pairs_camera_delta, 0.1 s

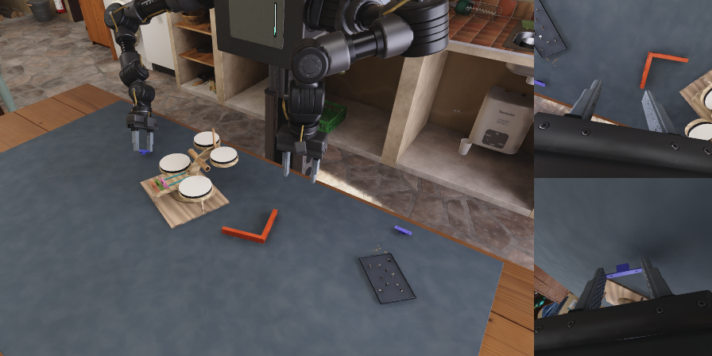R -465 -111 1394, 1 100 2, 51 -2 86, 52. L 82 -10 928, -1 78 62, -93 -24 29, 60. Camera 823, 0 -78 -62

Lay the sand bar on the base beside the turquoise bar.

R: position x=-4 y=+7 z=-11 rotation rx=-1.4 ry=-20.6 rz=-1.7 grip=-6 | L: position x=+0 y=+0 z=+0
